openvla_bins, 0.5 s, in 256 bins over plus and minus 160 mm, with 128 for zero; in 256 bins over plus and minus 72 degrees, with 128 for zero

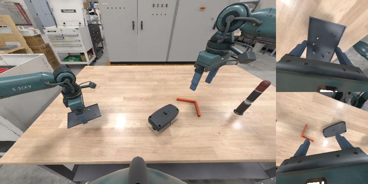R 251 -34 401, 0 78 63, -87 31 -38, 87. L -272 107 506, 0 78 62, 47 55 -69, 96. Base. Head 0 39. Camera 1273, 0 -78 -63

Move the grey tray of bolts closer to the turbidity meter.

128 128 128 128 128 128 201 128 128 128 128 128 128 185 128 115 128 128 128
